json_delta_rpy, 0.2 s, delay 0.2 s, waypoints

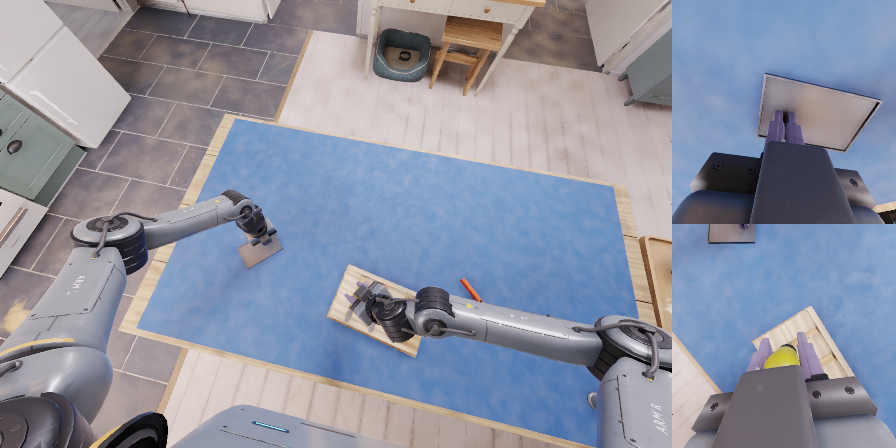R 305 -26 183, 28 41 -87, 84 -54 1, 37. L 445 325 15, 1 -1 -100, -73 69 -1, 6. Base. Camera 215 12 931, 35 8 -93, 21 -98 0

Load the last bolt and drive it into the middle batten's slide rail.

{"right": {"position": {"x": -0.6, "y": -0.3, "z": -2.2}, "rotation": {"roll": 0.1, "pitch": 0.4, "yaw": 0.3}, "grip": 0.00}, "left": {"position": {"x": -3.6, "y": -1.8, "z": 0.0}, "rotation": {"roll": 0.0, "pitch": 0.0, "yaw": -0.2}, "grip": 0.00}, "base": {"forward": 0.2, "left": 0.5, "turn_left": 0.0}}
